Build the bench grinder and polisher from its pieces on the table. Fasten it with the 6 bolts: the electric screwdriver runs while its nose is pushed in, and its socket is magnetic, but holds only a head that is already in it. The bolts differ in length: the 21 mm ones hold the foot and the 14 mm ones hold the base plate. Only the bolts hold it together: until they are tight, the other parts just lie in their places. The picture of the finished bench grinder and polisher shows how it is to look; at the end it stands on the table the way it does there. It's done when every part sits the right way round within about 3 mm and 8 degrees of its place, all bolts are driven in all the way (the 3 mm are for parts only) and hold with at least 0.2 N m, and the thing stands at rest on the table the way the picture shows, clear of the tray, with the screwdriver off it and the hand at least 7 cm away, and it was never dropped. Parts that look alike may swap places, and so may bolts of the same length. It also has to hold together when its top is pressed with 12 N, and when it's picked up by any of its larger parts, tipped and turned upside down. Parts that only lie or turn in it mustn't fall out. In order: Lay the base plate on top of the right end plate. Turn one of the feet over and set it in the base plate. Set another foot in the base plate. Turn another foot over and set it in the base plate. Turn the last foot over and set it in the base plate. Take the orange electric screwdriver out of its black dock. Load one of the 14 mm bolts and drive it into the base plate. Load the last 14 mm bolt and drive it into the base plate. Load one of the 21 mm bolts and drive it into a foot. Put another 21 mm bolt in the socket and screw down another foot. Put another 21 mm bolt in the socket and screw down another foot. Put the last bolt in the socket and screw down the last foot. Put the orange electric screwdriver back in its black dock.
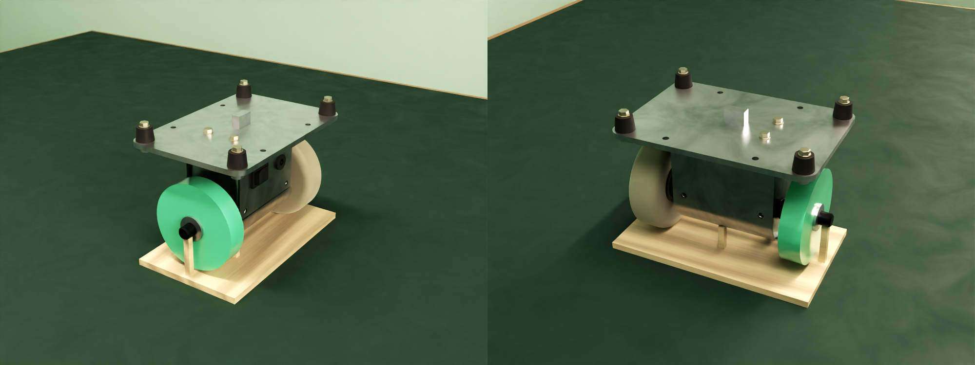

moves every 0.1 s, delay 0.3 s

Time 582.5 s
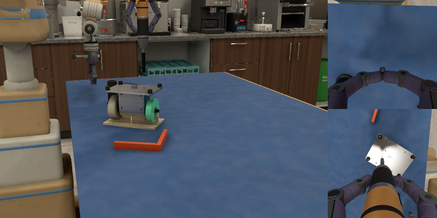C516 R482515540500600499401500485030t500477646i500523646e443435504 L421577625501600501466499594000t500508629i500494630e414485671

hold
hold
hold
hold
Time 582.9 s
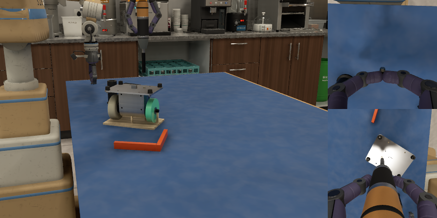C516 R482515539500600500401500485030t500477646i500523646e443435504 L421577625501600501467499594000t500508629i500494630e414485671

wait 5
L499498503
L499497508e501491505
L500494520
L500490533e497485529
L500487543
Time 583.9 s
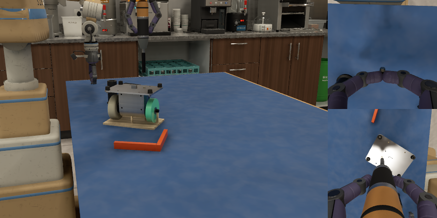C516 R482515539500600500401500485030t500477646i500523646e443435504 L421577625501600501467499594000t500508629i500494630e414485671

L500485549
L500486551
L500488551
L500490552e478487540
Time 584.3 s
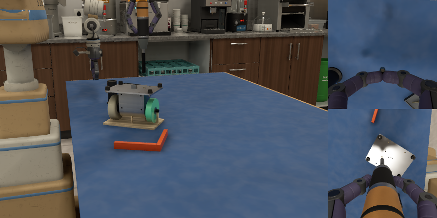C516 R482515540500600499401500485030t500477646i500523646e442436504 L422573637501600501467499594000t500508629i500494630e413479683

L499493546498498499500
L500495533495494498500
L503497516491488496500
L505499496485482495500
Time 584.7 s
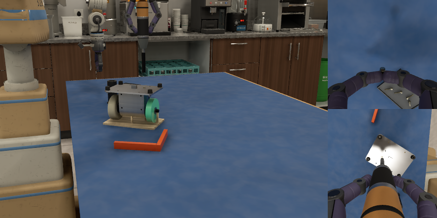C516 R482515540500600500401500485030t500477646i500523646e442436504 L422569656501600501467500594000t500508629i500494630e404473701

R498498501e503497503 L506500481480478495500
R497498503 L507500474477477495500
R493498509e501494508 L507500472475477496500
R487500521 L506501470474477498500t500495498
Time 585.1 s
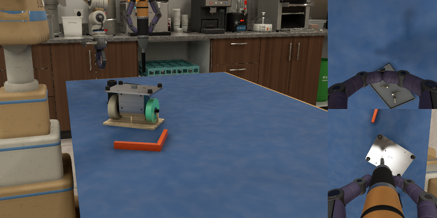C516 R482515540500600499401500485030t500477646i500523646e442436504 L423568667506599491455510589000t500508629i500494630e393474714

R482500532e503495518 L507501471473477500500
R478502538 L508502471472478502500
R476501540 L508502471471480503500
R478500540 L507502472471482504500
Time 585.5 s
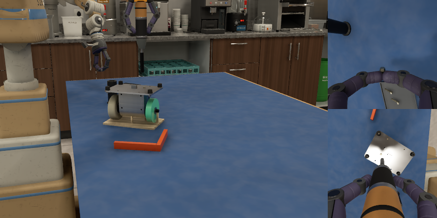C516 R480516544500600499401500484030t500477646i500523646e443434506 L427568653520589460429541556000t500508629i500494630e383483721

R479499539 L506502472470483506500
R478500540 L506503471468484507500
R478499538 L507503471469486508500
R478498539 L508502469468488509500
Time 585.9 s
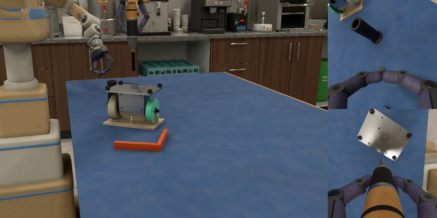C516 R471517561500600499401500485030t500477646i500523646e444433515 L431568641532570436415552514000t500508630i500493630e375495722

R479497541e496495538 L508501468468490510500
R477498542e491492541 L507501469468492511500
R476499541500500500500 L506501471470495511500
R476499540 L505502474473497509500
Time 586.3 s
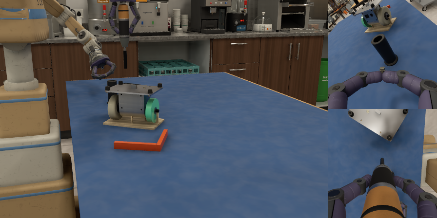C516 R462518578500600499401500485030t500477646i500523646e445433528 L435569629540541418411538475000t500508630i500494630e371510716

R478500538 L504501480480498507500
R478501538 L502501487489498504500t500496497
R480503534e488505534 L502499493495499501500
R483506527 L502499494
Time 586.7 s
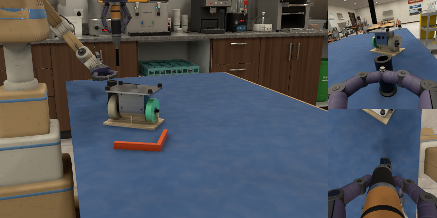C516 R452518596500600498401500485030t500477646i500523646e442432545 L439569618543509410410509458000t500507630i500494630e370525702

R488508517 L503499493
R494506507 L503499492
R498502500 L503498491
R499499498 L502499493
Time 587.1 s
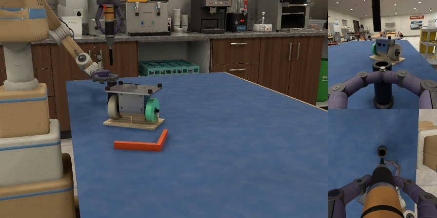C516 R444520611500600498401499485030t500477646i500523646e437434559 L440569614543500410410501457000t500508630i500494630e371529696

L501499496
L500498498
L499498498
hold
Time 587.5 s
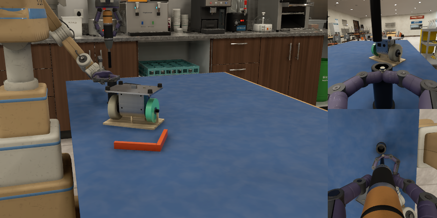C516 R443523613500600498401500485030t500477646i500523646e437436561 L442569611544501410410501456000t500508630i500494630e372529694

L499499498
hold
hold
hold
hold
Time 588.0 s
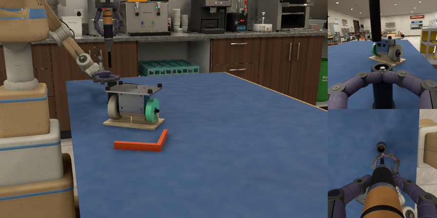C516 R443523613500600499401500485030t500477646i500523646e437436561 L442569611544501410410501456000t500508629i500494630e372529693

hold
hold
L501498498
hold
L501498497
hold
hold
hold
hold
hold
hold
hold
hold
hold
hold
hold
hold
hold
hold
hold
hold
hold
hold
hold
hold
Li500508495
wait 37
R499500498
R498504497
R497510496
R497515495
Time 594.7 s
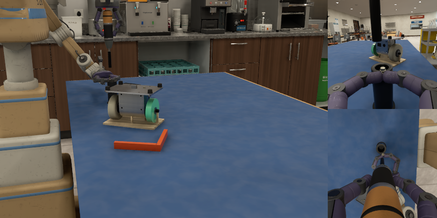C516 R443523613500600499401500485030t500477646i500523646e437436561 L442569611544501410410501456000t500508629i500494630e372529693

R498515495
R499511496
R499507497
R498502498
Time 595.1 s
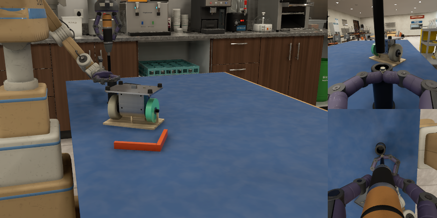C516 R442527612500600499401500485030t500477646i500523646e439438561 L442569611544501410410501456000t500508629i500494630e372529693

hold
R499498498
hold
hold
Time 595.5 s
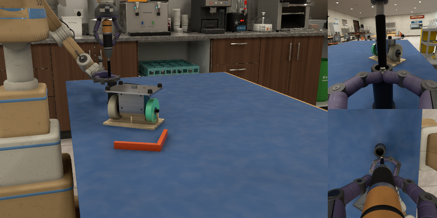C516 R442532611500600499401500485030t500477646i500523646e440441561 L442569611544501410410501456000t500508629i500494630e372529693

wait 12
R500499498
R501500498
R501500497
R499500498
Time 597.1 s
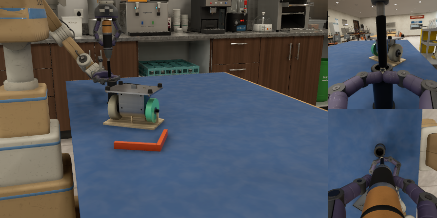C516 R442532611500600499401500485030t500477646i500523646e440441561 L442569611544501410410501456000t500508629i500494630e372529693

hold
R499498499
hold
hold
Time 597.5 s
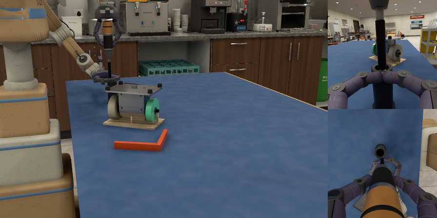C516 R442533611500600499401500485030t500477646i500523646e441442561 L442569611544501410410501456000t500508629i500494629e372529693

R499498499
R498498498
hold
R498497497
R499497497 L501498498
hold
R501497498
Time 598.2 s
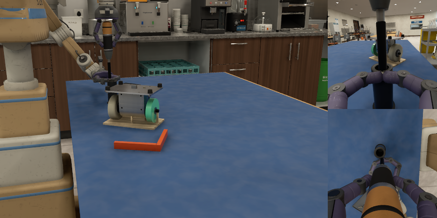C516 R442533611500600499401500485030t500477646i500523646e441442561 L442569611544501410410501456000t500508629i500494629e372529693

R501497499
R500497500
R498497500
hold
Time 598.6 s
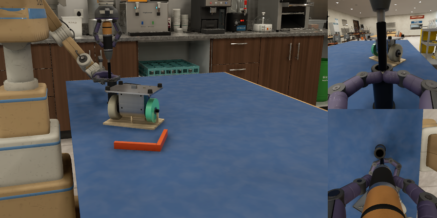C516 R442533610500600499401500485030t500477646i500523646e441442561 L442569611544501410410501456000t500508629i500494629e372529693

R498497499
hold
hold
R499497498
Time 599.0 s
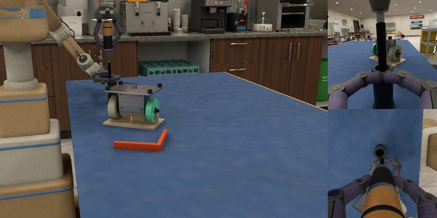C516 R442534611500600499401500485030t500477646i500523646e441442561 L442569611544501410410501456000t500508629i500494629e372529693

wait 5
R499498499
R500498499
hold
R499498498
Li500508496
hold
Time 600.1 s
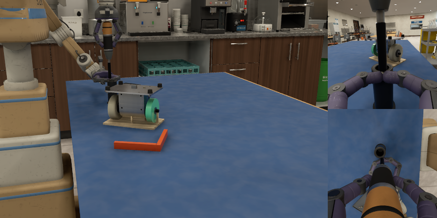C516 R442534611500600499401500485030t500477646i500523646e441442561 L442569611544501410410501456000t500508629i500494629e372529693

hold
hold
Lt500495497
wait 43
Lt500493496i500510494
L500498499t500488493i500516489
L499499500t500491495i500513492
L499499500t500498499i500504498
L498499500t500502500i500499500
L498498501t500504500i500497500
R499497499 L498498502t500507501i500493500
R499495499 L498498503t500506500i500492500
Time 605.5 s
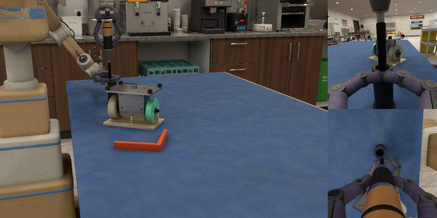C516 R442534611500600499401500485030t500477646i500523646e441442561 L442569611544501410410501456000t500508629i500494630e372529693

R499492499 L497498503
R499485499 L497498503t500501500
R499480499 L498498502i500498501
R499480499500500501500 L498498501
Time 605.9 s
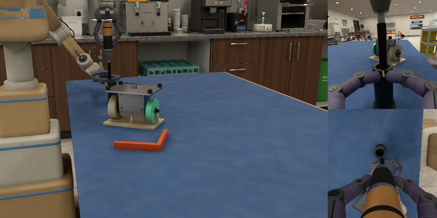C516 R442533611500600499401500485030t500477646i500523646e441442561 L442569612544501410410501456009t500514630i500489630e372529694

R499485499
R499491499
L500499499
hold
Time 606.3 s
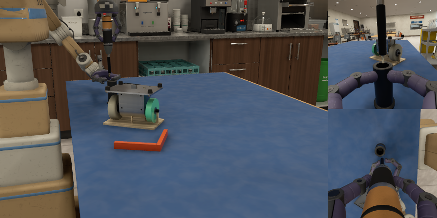C516 R442527611499600499401499485030t500477646i500523646e439438560 L441569614544501410410501456014t500515630i500485631e371529696

hold
hold
hold
hold
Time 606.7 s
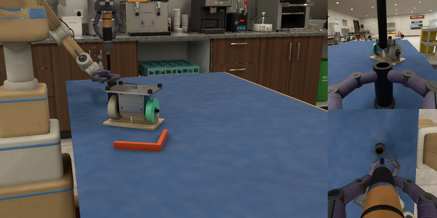C516 R442525611499600499401499484030t500477646i500523646e439437560 L441569614544501410410501456014t500515630i500485631e371529696

hold
hold
hold
hold
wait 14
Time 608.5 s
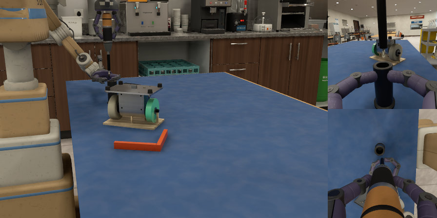C516 R442526611499600499401499485030t500477646i500523646e439437560 L441569614544501410410501456014t500515630i500485631e371529696

hold
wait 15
R500497496 L498499500
R502495491e501495493 L497499503502500500500
R507490482 L495498510505500499500
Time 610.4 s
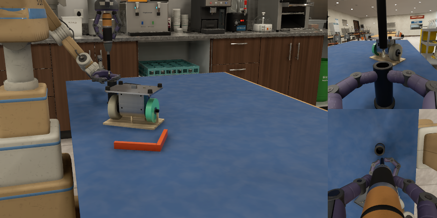C516 R442526611499600499401499485030t500477646i500523646e439437560 L441569614544501410410501456014t500515630i500485631e371529696

R510485474 L493497517510501497500
R512483469 L491496524519502494500
R513482467 L490495529528503491500e501464541
R514483466 L489495532533506490500
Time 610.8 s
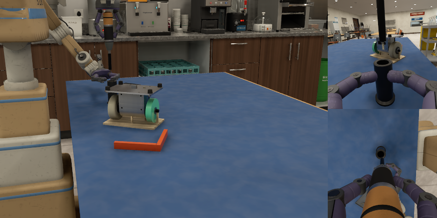C516 R444524608499600499401499485030t500477646i500523646e440436557 L440569616544504410410502456014t500515630i500485631e370527698

R515484467 L489495531534509491500
R515487466 L489494531535511491500
R515491464 L489494531535514492500i500501500
R515494462e500496470 L490494531535516494500
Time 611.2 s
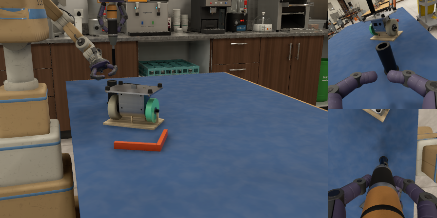C516 R451517593499600499401499485030t500477646i500523646e442431543 L435569629541536416410531469014t500515630i500485631e369514714

R516496462 L490494530534518495500
R516498462 L490495531533520497500e525463500
R515499463 L490496530532522499500t500499500
R516499465 L491497531532523501500
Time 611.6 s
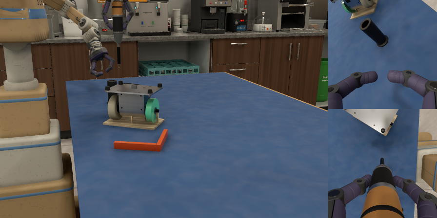C516 R458514578499600499401499484030t500477646i500523646e443429530 L431568643532569436412548507013t500515630i500486631e372497723

R516498466 L491498531531524503500
R517498465500500499500 L491498530530525506500
R517500465 L494498529527523507500
R517501466 L504499528522520507500
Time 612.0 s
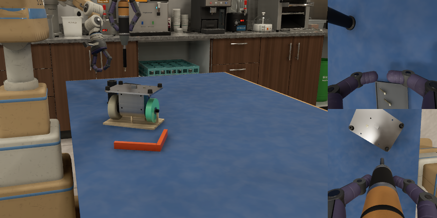C516 R465515563498600499401498484029t500477646i500523646e443430517 L426568657518592465424536554012t500514630i500486631e381484722

R516502467e497503487 L515501527515514507500
R516504467 L527503525509508505500
R514505469499500499500 L535506524e517498480
R512506474 L539510523
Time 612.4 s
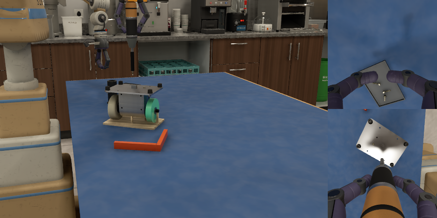C516 R472516550499600499401499484029t500477646i500523646e442432508 L424568670505600493442509581012t500514630i500486631e394475714

R509506481 L540514523
R504505489 L538520522501500499500
L533521517
R498498500 L523520512
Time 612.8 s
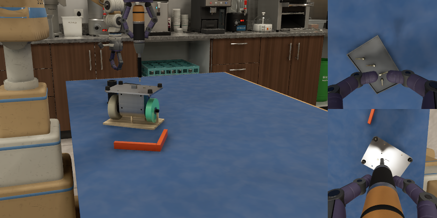C516 R479519536499600499401499484029t500477646i500523646e441433501 L441572682500600501448499585012t500514630i500486631e401474706

L513515507
L505509503
L501504501
hold
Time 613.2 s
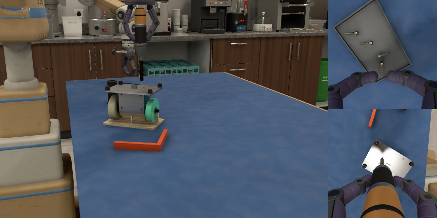C516 R480521534499600499401499484029t500477646i500523646e441435500 L453581689500600501448499585012t500514630i500486631e408482693

hold
hold
hold
hold
hold
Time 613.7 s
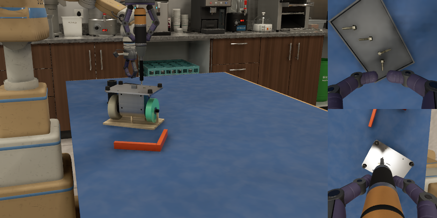C516 R480521534500600499401499484029t500477646i500523646e441435500 L455583690501600502448499585012t500514630i500486631e409485690

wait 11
R498498500
R497500500
R496504500
R497506500
R497505500
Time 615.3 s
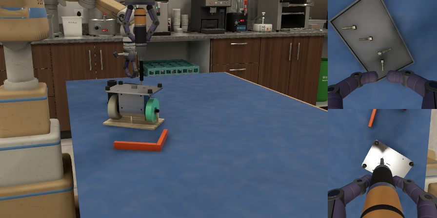C516 R480521534500600499401499484029t500477646i500523646e441435500 L455583690501600502448499585012t500514630i500486631e409485690

R498502501
hold
hold
R498497500
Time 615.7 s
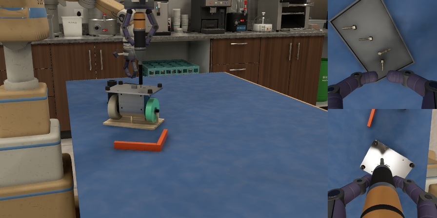C516 R480524534499600499401499485029t500477646i500523646e442436499 L455583690501600502448499585012t500514630i500486631e409485690

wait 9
R499498501
hold
R499498501
R498498500
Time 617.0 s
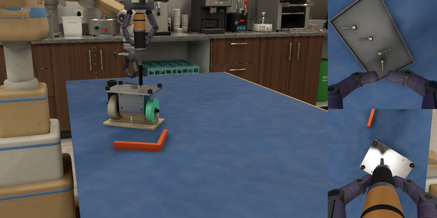C516 R480525534500600499401499484029t500477646i500523646e442437499 L455583690501600502448499585012t500514630i500486631e409485690

R498499500
hold
R499498500
R499497500
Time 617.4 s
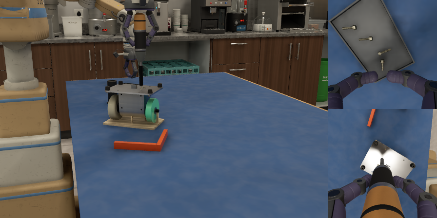C516 R480525534500600499401499484029t500477646i500523646e442437499 L455583690501600502448499585012t500514630i500486631e409485690

R498497501
hold
hold
hold
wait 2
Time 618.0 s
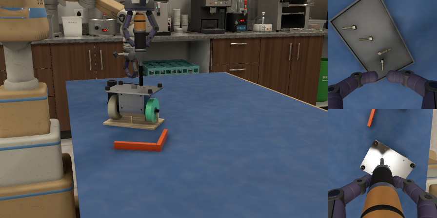C516 R480525534500600499401499484029t500477646i500523646e442437499 L455583690501600502448499585012t500514630i500486631e409485690

hold
hold
hold
Ri500465482
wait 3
R499498500
R499498501
hold
R498498502
R497498501
R496498500i500465483
hold
R498498498
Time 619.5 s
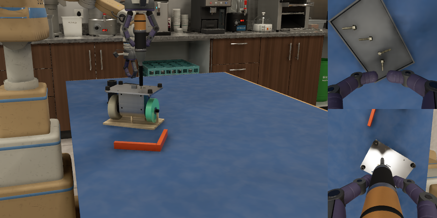C516 R480525534500600499401499484029t500477646i500523646e442437500 L455583690501600502448499585012t500514630i500486631e409485690

hold
R500498499
R500497500
R500497502
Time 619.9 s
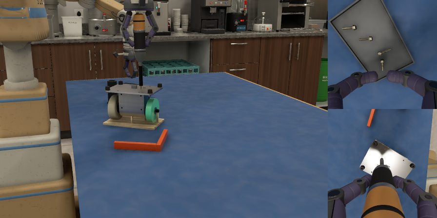C516 R479525534500600499401500484029t500477646i500523646e442437499 L455583690501600502448499585012t500514630i500486631e409485690

hold
R498498502
hold
hold
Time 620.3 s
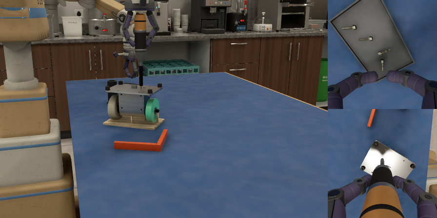C516 R480525534499600499401499484029t500477646i500523646e442437499 L455583690501600502448499585012t500514630i500486631e409485690

R498498500
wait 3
Re511529494
hold
hold
